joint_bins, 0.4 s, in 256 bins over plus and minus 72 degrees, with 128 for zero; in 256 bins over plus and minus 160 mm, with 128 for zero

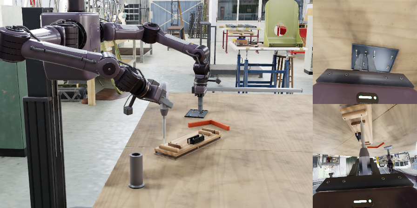R joints 87 104 -103 124 -25 21 65, 452 -281 952, 55 65 -52, -76 65 0, 29. L joints 89 41 -112 60 -69 10 -77, 580 356 786, 0 0 -100, -14 -99 0, 13. Torso joints 678. Base. Camera 560 -1653 1265, -10 97 -22, 99 10 0

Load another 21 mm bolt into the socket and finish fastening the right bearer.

128 128 128 128 128 128 128 0 128 127 128 127 128 128 127 29 128 128 128 128
